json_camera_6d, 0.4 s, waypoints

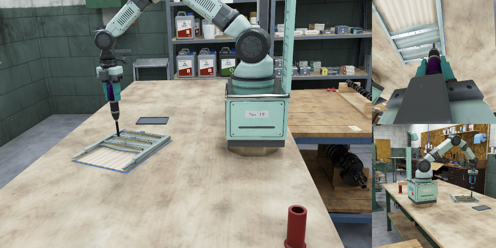R -290 -106 1338, 6 94 33, -89 -11 45, 34. Camera 1284, -5 -94 -33
{"arm": {"position": [-0.290, -0.106, 1.338], "rotation": [-0.459, 0.320, -0.829, -0.887, -0.107, 0.450], "gripper": 0.034}}

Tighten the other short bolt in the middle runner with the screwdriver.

{"arm": {"position": [-0.289, -0.100, 1.340], "rotation": [-0.460, 0.316, -0.830, -0.887, -0.112, 0.448], "gripper": 0.000}}
